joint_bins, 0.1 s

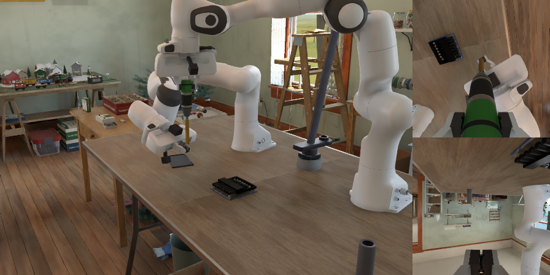R joints -50 83 77 117 -18 41 -87, 572 -30 182, -29 87 -39, -95 -32 -1, 3. L joints 23 13 16 92 -4 75 -65, 565 -19 403, 1 0 -100, 97 -26 1, 35. Camera 1202 1146 635, -50 -82 -30, -85 52 -2

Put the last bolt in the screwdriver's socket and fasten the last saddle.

129 128 129 125 129 134 127 0 128 128 128 128 128 128 128 0
